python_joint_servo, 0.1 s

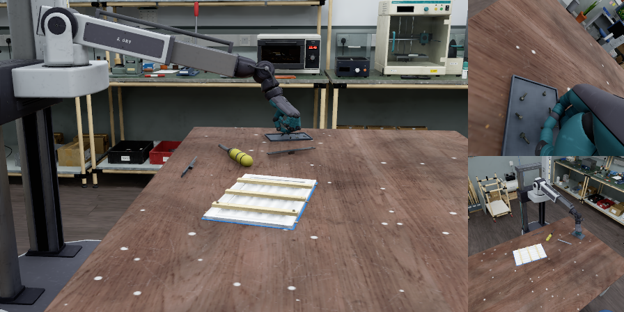R joints -10 76 197 -23 -54 36, 777 79 771, -15 -6 -99, 94 -31 -12, 0, tips 18 43 103, 20 54 102, 7 33 70, -8 29 65, -17 31 56. Torso joints 645. Base. Camera 753 -1671 1165, -9 96 -26, 100 9 0
arm.servo_j([-0.169, 1.331, 0.197, -0.394, -0.935, 0.622])
arm.gripper.move(0.000)
arm.move_thumb(0.018, 0.043, 0.103)
arm.move_index(0.020, 0.054, 0.102)
arm.move_middle(0.007, 0.033, 0.070)
arm.move_ring(-0.008, 0.029, 0.065)
arm.move_little(-0.017, 0.031, 0.056)
torso.move(0.645)
base.move(0.000, 0.000, 0.000)

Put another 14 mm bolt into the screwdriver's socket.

arm.servo_j([-0.169, 1.342, 0.195, -0.391, -0.946, 0.617])
arm.move_thumb(0.019, 0.045, 0.101)
arm.move_index(0.020, 0.051, 0.100)
arm.move_middle(0.007, 0.032, 0.071)
arm.move_ring(-0.008, 0.029, 0.063)
arm.move_little(-0.016, 0.031, 0.057)
